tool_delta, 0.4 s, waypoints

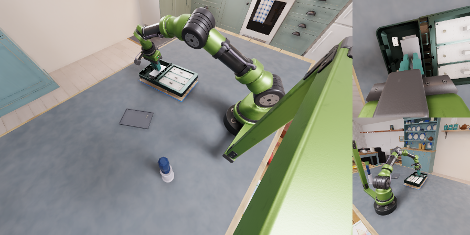R -113 469 663, 17 95 26, 84 0 -55, 13. Camera 533, 0 84 55, 100 0 0

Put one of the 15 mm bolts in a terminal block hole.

R500500501500505500501
